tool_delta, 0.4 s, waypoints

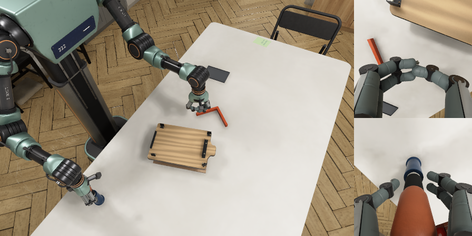R -416 971 285, -3 100 -1, 48 1 -88, 47, tips 0 -32 146, 12 32 147, -12 32 147. L 58 933 666, 3 100 0, -100 3 -6, 0, tips 0 7 128, 12 -3 130, -12 -3 130. Base. Camera 1088, -4 83 56, 100 5 0

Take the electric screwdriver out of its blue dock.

R500500504500500500498t500501500i500499500m500498499 L499499500500500500501t500500500i500501499m500501499 B500500500
